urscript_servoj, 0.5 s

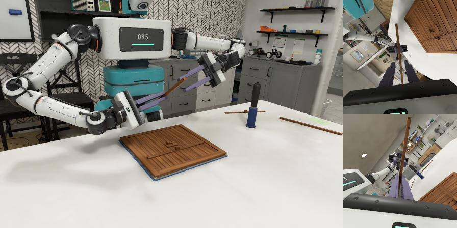R joints 33 51 -63 102 -10 53 -59, 368 -20 211, -6 97 22, 54 22 -81, 9. L joints 76 68 -86 120 -33 37 -14, 396 55 257, 5 -95 -31, 50 30 -82, 34. Torso joints 333. Base. Camera 1107 -431 457, -80 49 -35, 51 86 3
servoj([0.5827, 0.8939, -1.0918, 1.7845, -0.1828, 0.9223, -1.0308]) # right
rq_move(238) # right
servoj([1.3328, 1.1872, -1.4967, 2.0866, -0.5797, 0.6397, -0.2370]) # left
rq_move(188) # left
set_torso([0.333])
set_base([0.000, 0.000, 0.0000])

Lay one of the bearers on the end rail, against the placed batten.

servoj([0.5515, 0.8067, -1.0745, 1.7502, -0.1351, 0.9257, -1.0487]) # right
rq_move(255) # right
